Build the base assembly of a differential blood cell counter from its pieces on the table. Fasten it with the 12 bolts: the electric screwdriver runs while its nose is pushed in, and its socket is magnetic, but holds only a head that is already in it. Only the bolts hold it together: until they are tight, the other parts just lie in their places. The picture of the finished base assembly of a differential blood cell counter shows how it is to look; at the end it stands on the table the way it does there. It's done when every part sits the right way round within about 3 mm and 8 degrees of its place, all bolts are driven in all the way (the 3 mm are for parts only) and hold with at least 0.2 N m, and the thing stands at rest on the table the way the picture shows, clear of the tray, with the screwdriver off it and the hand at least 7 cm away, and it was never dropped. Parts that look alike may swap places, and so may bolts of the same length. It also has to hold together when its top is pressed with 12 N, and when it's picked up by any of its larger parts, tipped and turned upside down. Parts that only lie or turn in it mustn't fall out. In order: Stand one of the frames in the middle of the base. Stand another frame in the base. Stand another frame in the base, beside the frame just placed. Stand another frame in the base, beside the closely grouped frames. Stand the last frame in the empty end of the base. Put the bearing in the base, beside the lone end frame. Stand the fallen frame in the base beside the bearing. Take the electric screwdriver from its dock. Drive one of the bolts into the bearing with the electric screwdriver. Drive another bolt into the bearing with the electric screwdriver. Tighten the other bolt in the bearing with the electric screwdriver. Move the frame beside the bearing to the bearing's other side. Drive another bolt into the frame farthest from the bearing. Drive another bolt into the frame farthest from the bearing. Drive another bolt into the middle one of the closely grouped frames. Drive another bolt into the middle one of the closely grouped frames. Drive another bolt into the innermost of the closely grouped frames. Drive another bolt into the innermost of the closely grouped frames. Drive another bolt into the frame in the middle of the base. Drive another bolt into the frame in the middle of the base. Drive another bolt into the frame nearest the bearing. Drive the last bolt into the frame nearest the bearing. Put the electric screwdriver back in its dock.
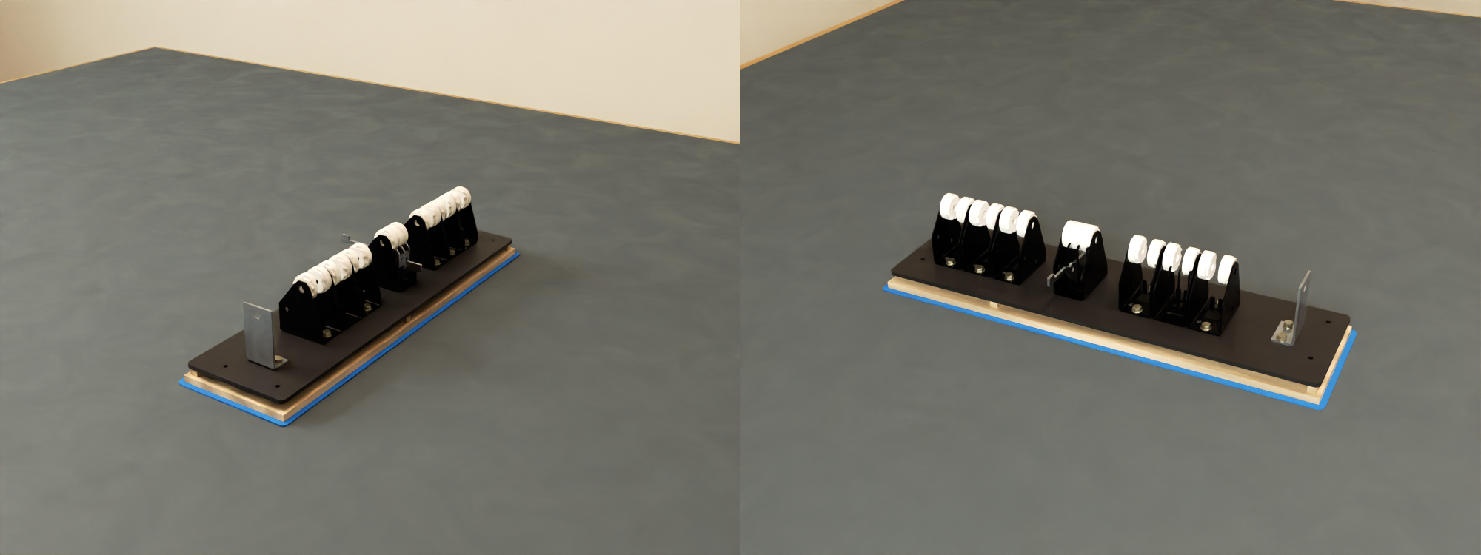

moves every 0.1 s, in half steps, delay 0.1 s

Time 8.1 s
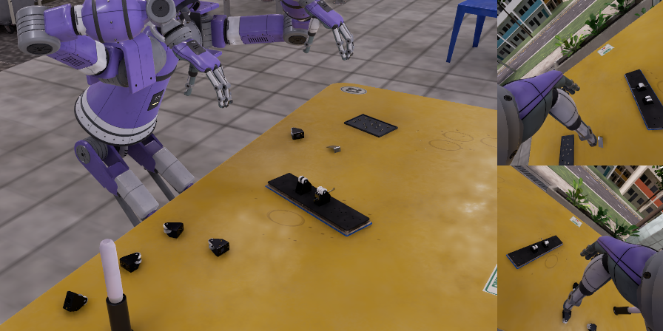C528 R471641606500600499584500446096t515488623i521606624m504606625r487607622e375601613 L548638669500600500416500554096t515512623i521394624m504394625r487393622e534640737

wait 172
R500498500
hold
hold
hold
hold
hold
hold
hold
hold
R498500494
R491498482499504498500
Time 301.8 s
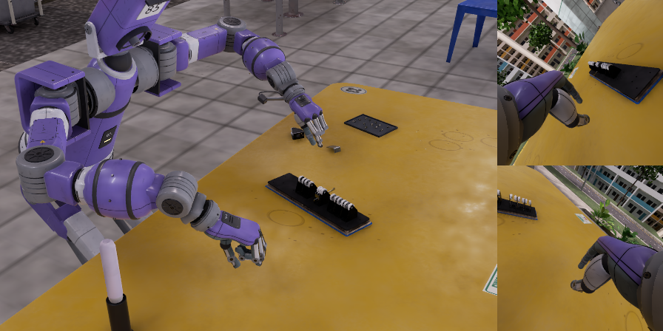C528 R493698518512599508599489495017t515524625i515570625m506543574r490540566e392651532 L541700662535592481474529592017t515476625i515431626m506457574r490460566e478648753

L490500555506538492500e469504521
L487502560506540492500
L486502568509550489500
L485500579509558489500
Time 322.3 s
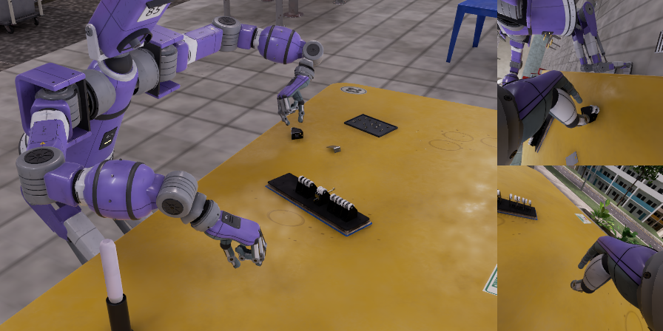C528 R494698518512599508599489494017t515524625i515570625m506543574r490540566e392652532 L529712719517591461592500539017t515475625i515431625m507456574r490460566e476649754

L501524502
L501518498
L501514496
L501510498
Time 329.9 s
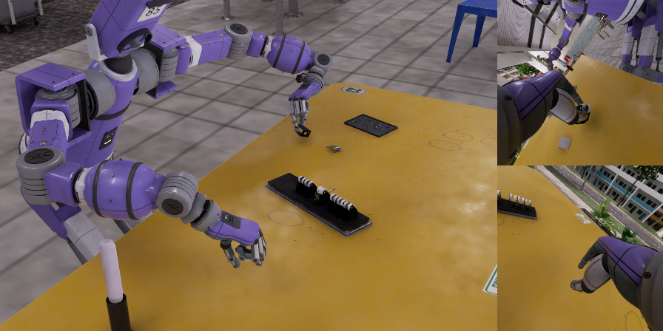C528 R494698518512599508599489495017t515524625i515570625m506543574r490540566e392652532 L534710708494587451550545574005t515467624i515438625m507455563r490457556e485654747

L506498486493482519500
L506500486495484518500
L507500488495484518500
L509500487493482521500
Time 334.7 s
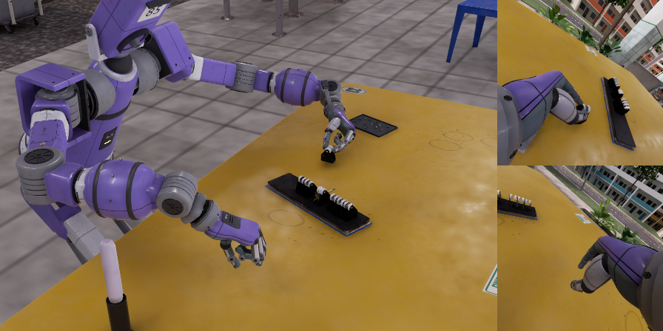C528 R494698518512599508599489495017t515524625i515570625m506543574r490540566e392652531 L553710668446542427416485553005t515467624i515438625m507455563r490457556e488679735

L500506500497502503500t500492498
L499510498495502505500
L502510499493502504500
L500510500495502504500
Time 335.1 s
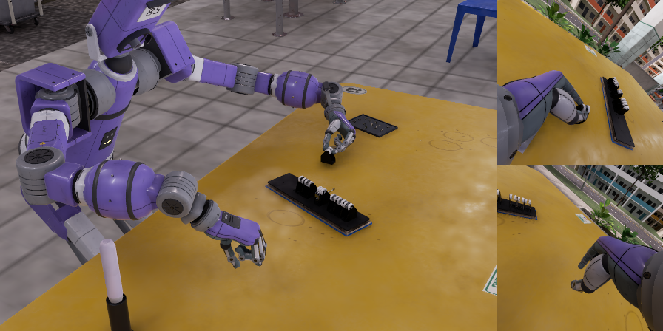C528 R494698518512599508599489495017t515524625i515570625m506543574r490540566e392652531 L553712668444538426418485555005t514467624i515438625m507455563r490457556e489680732

L500508500
L500508500498500501500
L500506500498500501500t501492498
L500504500
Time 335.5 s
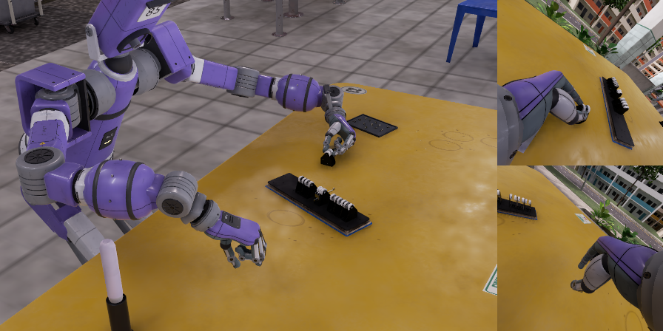C528 R493698518512599508599489495017t515524625i515570625m506543574r490540566e392652531 L553713668443536426418484555005t514467624i515438625m507455563r490457556e489682731

L500502500
L500504500
hold
L500500500
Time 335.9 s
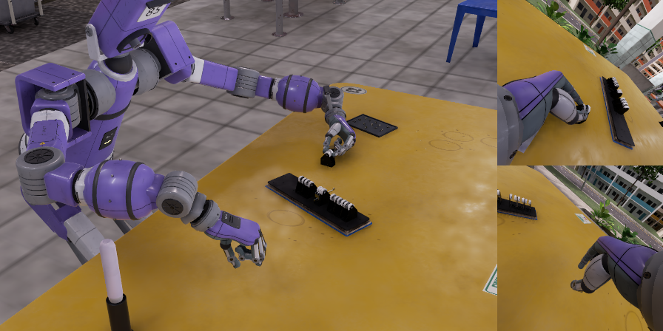C528 R493698518512599508599489494017t515524625i515570625m506543574r490540566e392652531 L553714668443536426418484555005t515467624i515438625m507455563r490457556e489682730

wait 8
Lt501494498i501506498
Lt500498500i500502500
Lt500501500i500499500
Lt500501500i500499500
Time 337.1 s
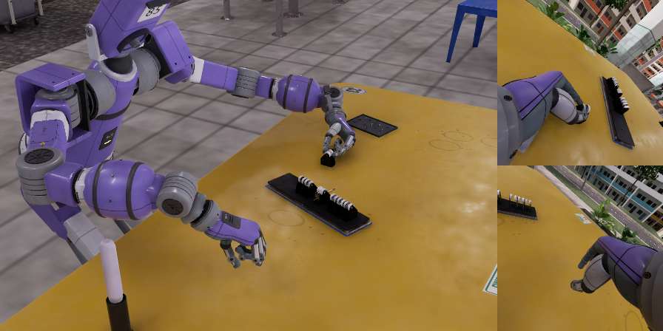C528 R493698518512599508599489495017t515524625i515570625m506543574r490540566e392652532 L553714668443536426418484555007t515468625i515437626m507455563r490457556e489682731

Lt500502500i500498500
Lt500503500i500498500
Lt500507500i500495500m500500502r500501502
Lm500501505r500501505
Lm500502507r500501505
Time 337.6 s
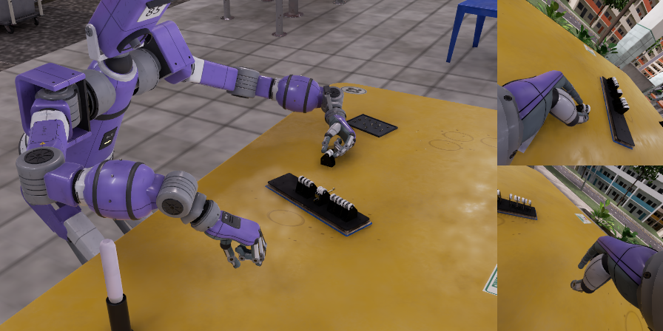C528 R493698518512599508599489495017t515524625i515570625m506543574r490540566e392652531 L553714668443536426418484555016t515475625i515432625m507456566r490458559e489682731

Lm499501507r500501506
Lm499500506r500501505
Lm500500502r500501504
Lm500500502
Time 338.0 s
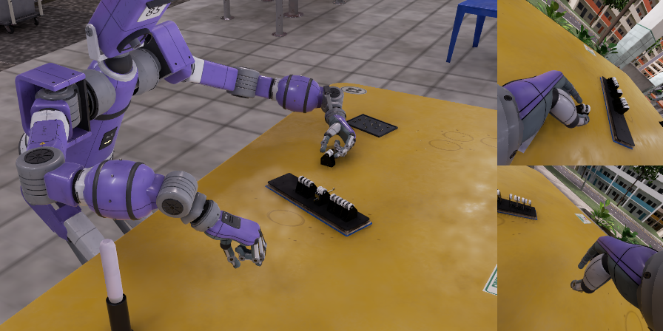C528 R493698518512599508599489495017t515524625i515570625m506543574r490540566e392652531 L553714668443536426418484555016t515475625i515431626m506457573r490460565e489682731

Lm500500502
Lr500500501
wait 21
L506490507
L513478517
L519466522510506497500
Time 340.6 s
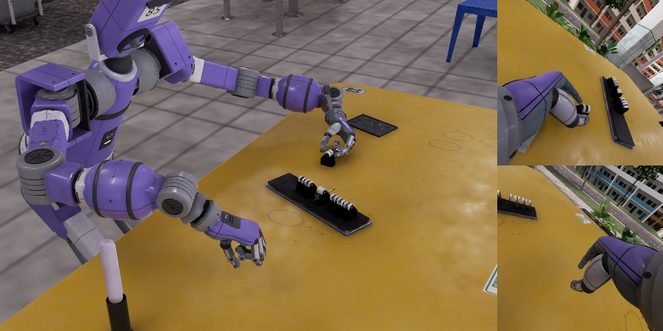C528 R494698518512599508599489495017t515524625i515570625m506543574r490540566e392652531 L555712670443536426418484555016t515475625i515431626m506457574r490460566e490681730

L521458523521512492500
L516462514534518487500
L506474500545520481500
L497484490551520475500
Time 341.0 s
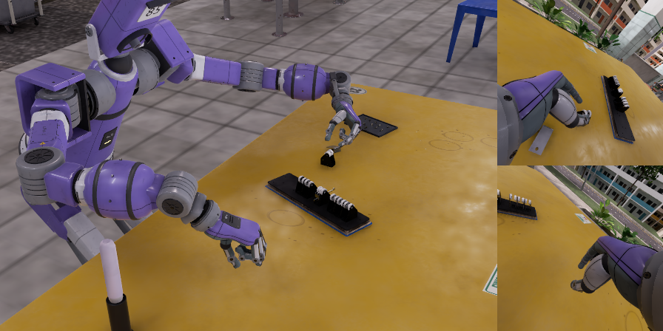C528 R494698518511599508599489494017t515524625i515570625m506543574r490540566e392652531 L557705673440555442423479560016t515475625i515431626m506457574r490460566e495673728

L495486489552518471500
L495488489549514468500
L492488488548510462500
L490490488545506459500
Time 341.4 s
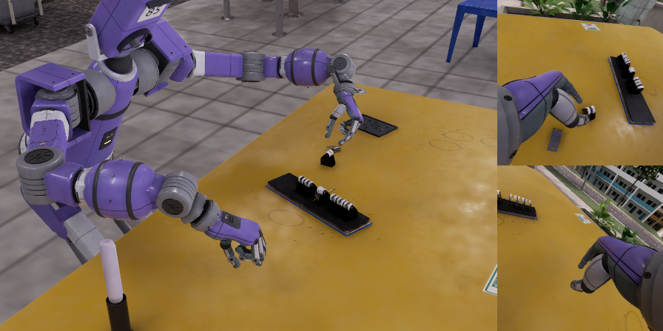C528 R494698518511599508599489495017t515524625i515570625m506543574r490540566e392652532 L557704672449581470424474560016t515475625i515431626m506457574r490460566e495667731

L490490488542504455500
L490492488537502454500
L489494491531500454500
L489502489523500463500
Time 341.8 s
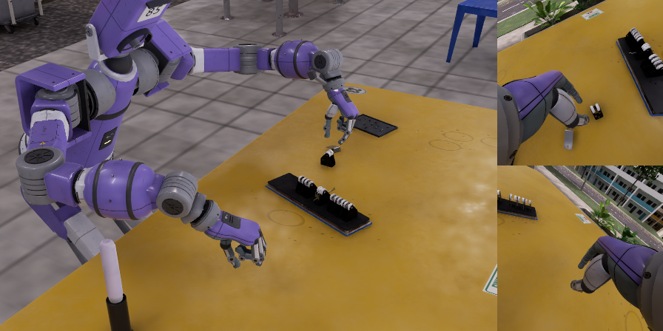C528 R494698518511599508599489495017t515524625i515570625m506543574r490540566e392652532 L556703671478597497418483555016t515475625i515431626m506457574r490460566e492663737

L488512487513500478500
L490514486506500490500e497496505
hold
L500500500
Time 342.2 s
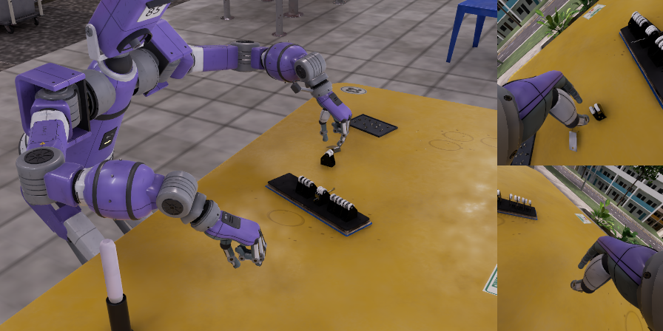C528 R494698518511599508599489495017t515524625i515570625m506543574r490540566e392652531 L554705669493600505416491554016t515475625i515431626m506457574r490460566e492662738

hold
hold
hold
hold
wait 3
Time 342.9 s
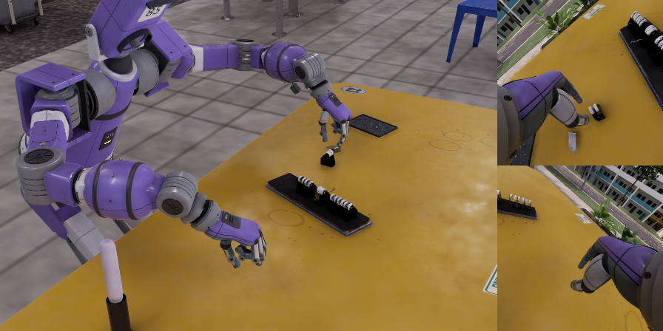C528 R493698518512599508599489495017t515524625i515570625m506543574r490540566e392652531 L554705669492600505416491554016t515475625i515431626m506457574r490460566e492662738

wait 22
L499502498
L493506490499502498500
L486512481499506498500
L483518478498508501500
L486524479498508501500
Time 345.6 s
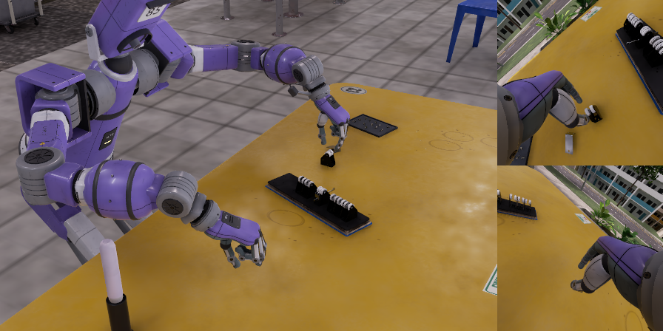C528 R493698518512599508599489494017t515524625i515570625m506543574r490540566e392652531 L552707665493600504418492557016t515475625i515431626m506457574r490460566e492663738

L490524488
L496518495
L499514498
L500514500
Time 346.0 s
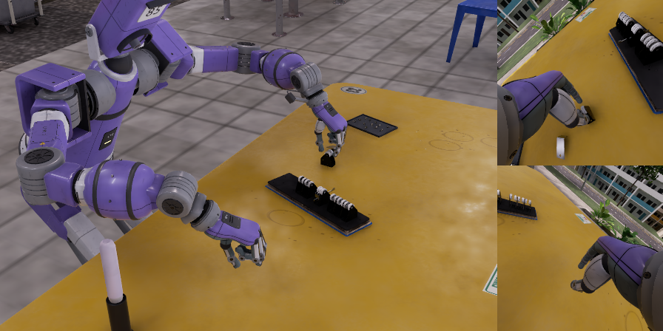C528 R493698518512599508599489495017t515524625i515570625m506543574r490540566e392652531 L551711664493600504419492558016t515475625i515431626m506457574r490460566e492664737

L499510502
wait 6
Lt500499500
Lt500494500i500505500
hold
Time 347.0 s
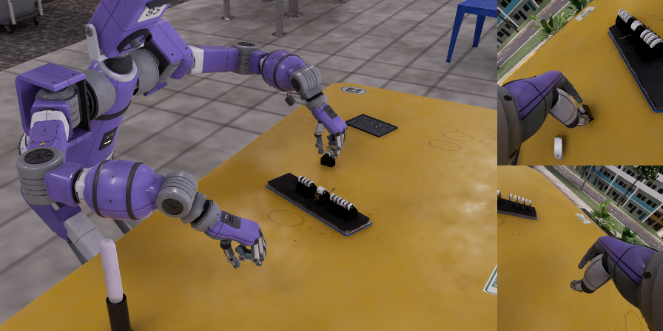C528 R493698518512599508599489495017t515524625i515570625m506543574r490540566e392652531 L551712664493600504419492558016t515475625i515431626m506457574r490460566e491664738

Lt500495500i500505500
Lt500495500i500506500
Lt500495500i500506500
Lt500495500i500506500
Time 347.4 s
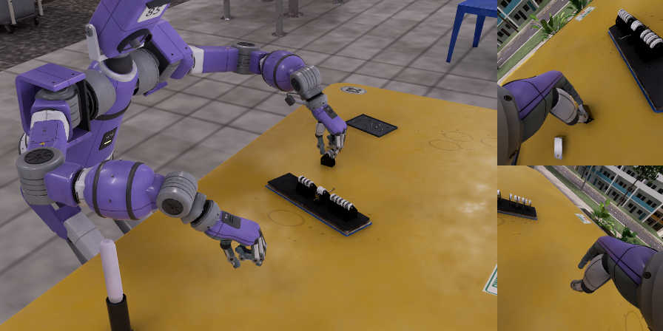C528 R493698518512599508599489495017t515524625i515570625m506543574r490540566e392652531 L551712664493600504419492558006t515468625i515437626m506457574r490460566e491664738

Lt501496498i501505498
Lt501492497i502509497m500500497r500500497
Lt501491497
Lt501490497i501509497m500500497r500500497
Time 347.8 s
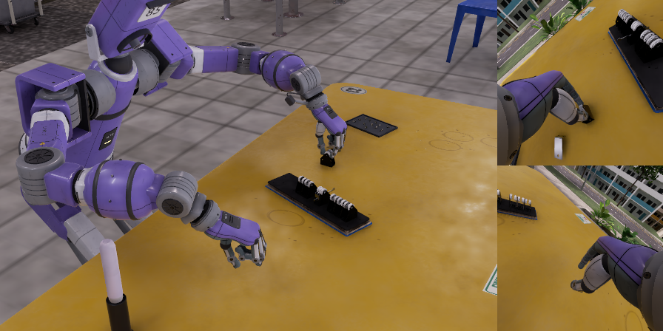C528 R494698518512599508599489495017t515524625i515570625m506543574r490540566e392652531 L551712664493600504419492558005t515468624i516439626m506457572r490460564e491664738

Lm500500497r500500497
Lm500500497r500500497
Lm500500497r500500497
Lm500500497r500500497
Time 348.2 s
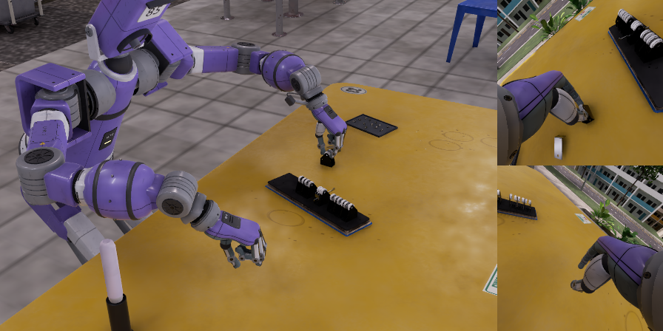C528 R494698518512599508599489495017t515524625i515570625m506543574r490540566e392652531 L551712664493600504419492558005t515468624i515439625m506456569r490459561e491664738

Lm500500497
Lm500500497r500499497
Lm500500497
hold
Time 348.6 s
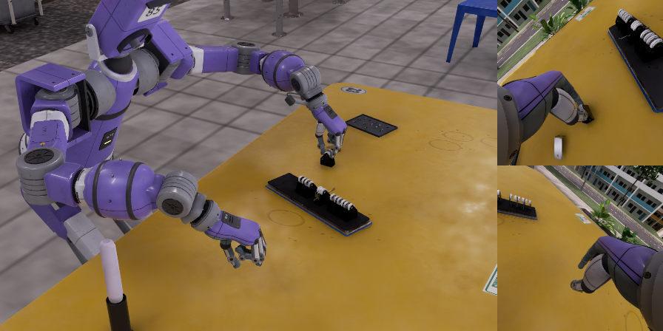C528 R493698518512599508599489495017t515524625i515570625m506543574r490540566e392652531 L551712664493600504419492558005t515467624i515439625m507456565r490459557e491664738

Lm500499498r500499499
hold
Lm500499499r500498499
hold
Lt500491498
L500494500
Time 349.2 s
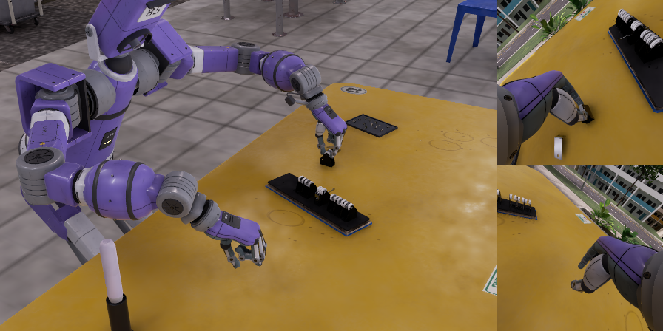C528 R494698518512599508599489495017t515524625i515570625m506543574r490540566e392652531 L551712664493600504419492558005t515468624i515439625m507455563r490456555e491664738

L500480500
L495466495500506500500
L481460484500522500500
L464464477501540498500t501490497
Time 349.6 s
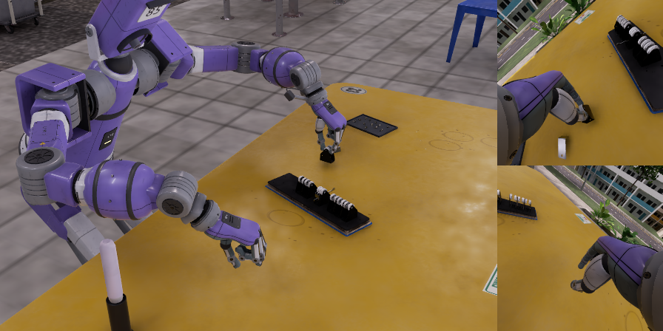C528 R494698518512599508599489495017t515524625i515570625m506543574r490540566e392652531 L548705662494600505425492566005t514468624i515439625m507455563r490456555e492663738

L454470469501550498500
L449476466499556498500
L449478464499558498500
L449480464499558498500
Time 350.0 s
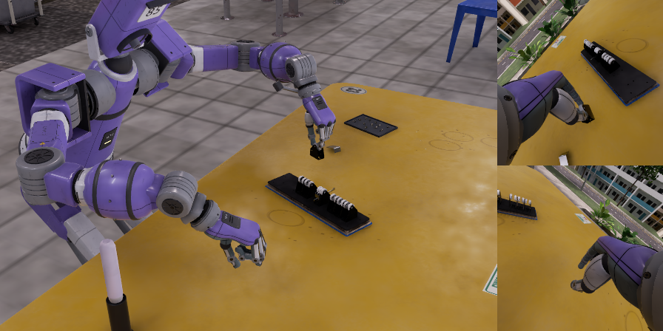C528 R494698518512599508599489495017t515524625i515570625m506543574r490540566e392652531 L539701656498600507452493588005t514467624i515439625m507455563r490456555e492662738

L447480465499558498500
L449480464499558498500
L449480466499558498500e514502477
L449480466501556498500
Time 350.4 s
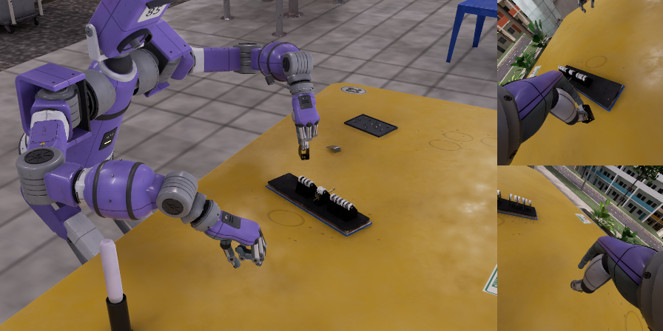C528 R493698518511599508599489494017t515524625i515570625m506543574r490540566e392652532 L529697649503600506492494600005t514467624i515439625m507455563r490456555e494664734

L450478468501556496500t502491498
L447480467499558498500
L449480466499556498500
L449480464499558498500
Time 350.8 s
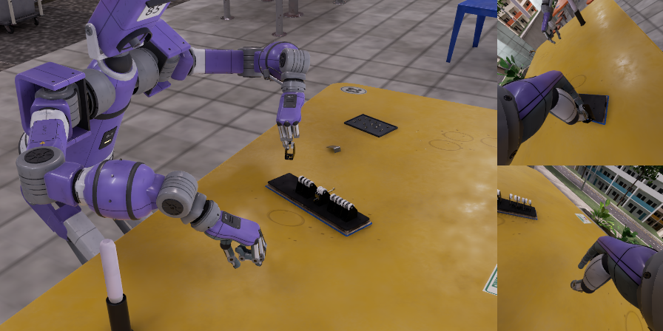C528 R494698518511599508599489495017t515524625i515570625m506543574r490540566e392652532 L518692642508600504532494594005t515468625i515439625m507455563r490456555e498665726

L449480466501556498500
L449480466501556498500t500490497
L452480470501554498500
L457482472499548498500t500491497
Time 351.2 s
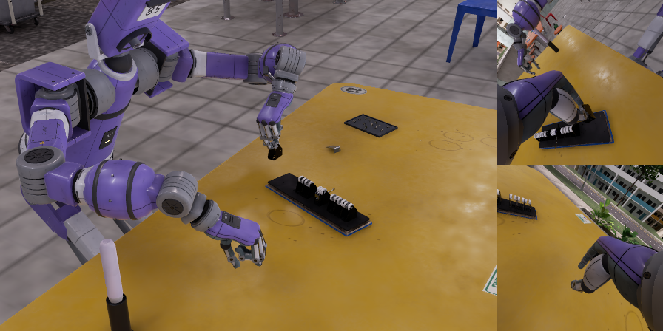C528 R494698518511599508599489495017t515524625i515570625m506543574r490540566e392652532 L507688635512599500570492571005t515467625i515439625m507455563r490456555e503667715

L467490480500534500500
L480498489500520500500
hold
hold
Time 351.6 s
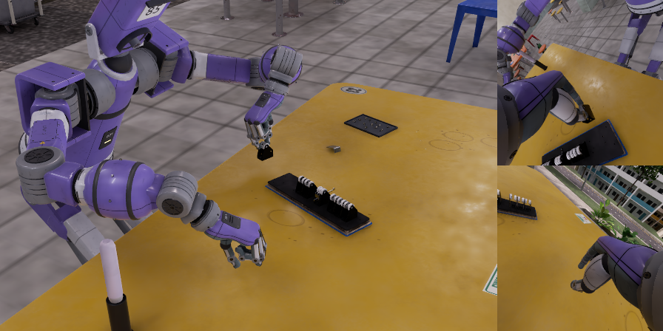C528 R494698518512599508599489495017t515524625i515570625m506543574r490540566e392652532 L503687632512599498578492562005t515467624i515439625m507455563r490456555e504667710

hold
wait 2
Lt501491498
hold
hold
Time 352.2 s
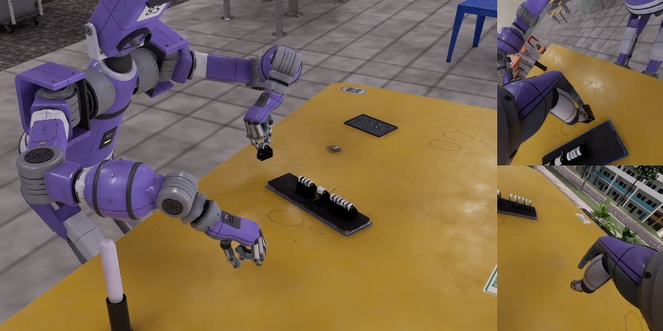C528 R494698518512599508599489495017t515524625i515570625m506543574r490540566e392652532 L503687632512599498578492562005t515468624i515439625m507455563r490456555e504667710

hold
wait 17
Lt502490497
hold
hold
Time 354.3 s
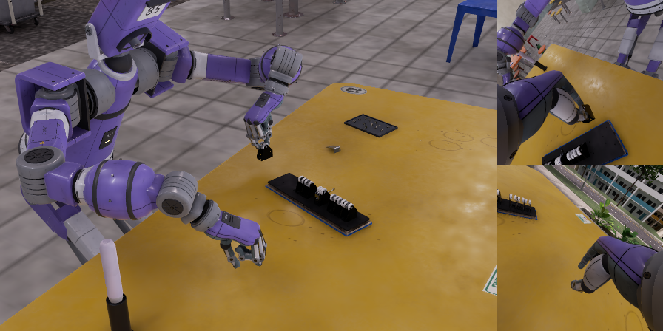C528 R494698518512599508599489495017t515524625i515570625m506543574r490540566e392652532 L503687632512599498578492562005t515467624i515439625m507455563r490456555e504667710

hold
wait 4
Lt500491498
hold
Lt500491497
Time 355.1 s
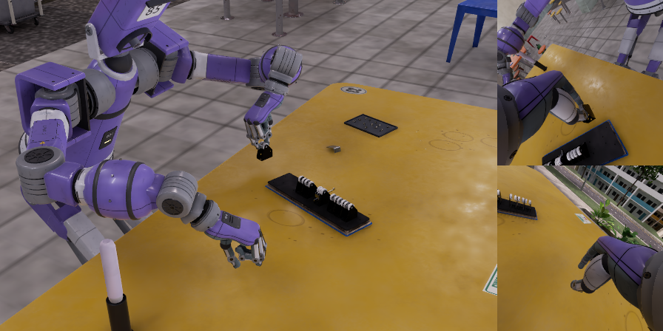C528 R494698518512599508599489495017t515524625i515570625m506543574r490540566e392652532 L503687632512599498578492562005t515468625i515439625m507455563r490456555e504667710

Lt501490497
hold
L505506505e502494506
L516516512502500499500
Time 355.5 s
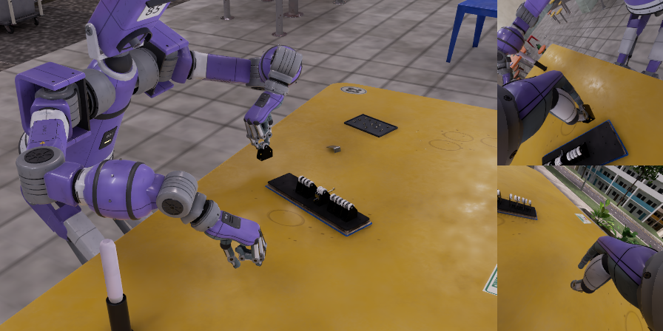C528 R494698518512599508599489494017t515524625i515570625m506543574r490540566e392652532 L504687633512599498578492562005t515467624i515439625m507455563r490456555e504667711

L526526520
L532532526501500498500
L530540525
L521546517
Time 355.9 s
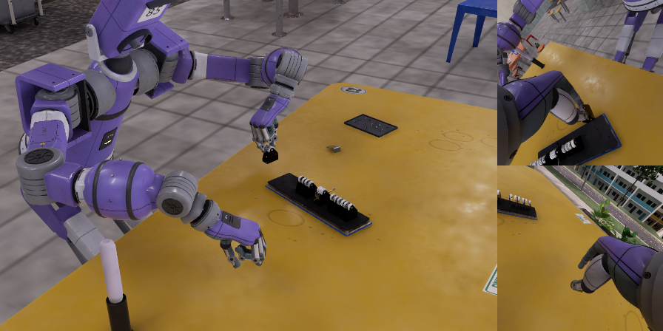C528 R494698518512599508599489495017t515524625i515570625m506543574r490540566e392652531 L509694637513599499578490562005t515467624i515439625m507455563r490456555e503668715

L513550509
L505550505
L500540500
L500528500
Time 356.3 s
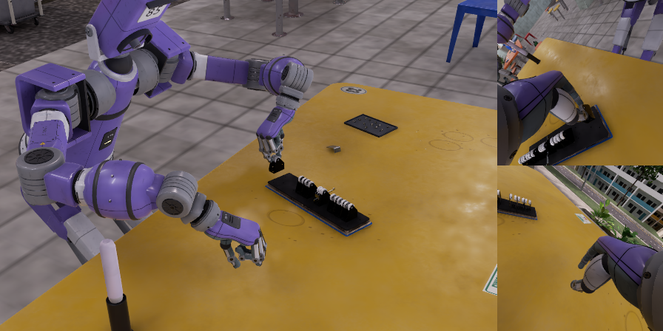C528 R494698518512599508599489494017t515524625i515570625m506543574r490540566e392652531 L511703639513599499578490562005t515467624i515439625m507455563r490456555e501672717

L499518498
L500514500
L500510500
hold
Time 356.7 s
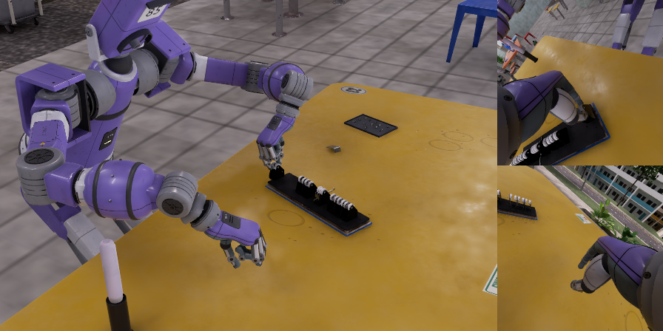C528 R493698518512599508599489494017t515524625i515570625m506543574r490540566e392652531 L511707639513599499578490562005t515467624i515439625m507455563r490456555e501673717

hold
hold
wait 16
Lt500491497
hold
